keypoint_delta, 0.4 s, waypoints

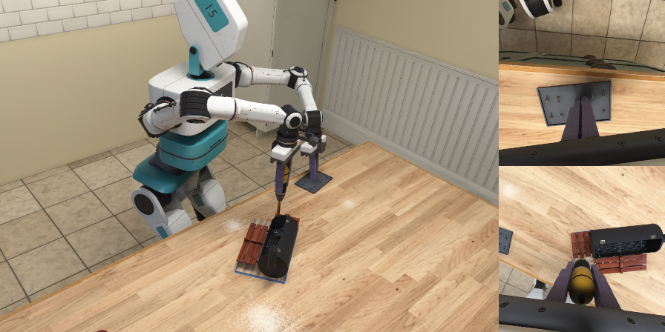R 161 900 1251, 0 100 0, -48 0 -88, 36. L 332 1077 1573, 14 99 -10, 59 0 81, 2. Base. Camera 1094, 3 55 83, 100 -6 0

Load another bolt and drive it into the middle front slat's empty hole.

R503502502494499490503499507 L500501500498500497503500504 B500500500
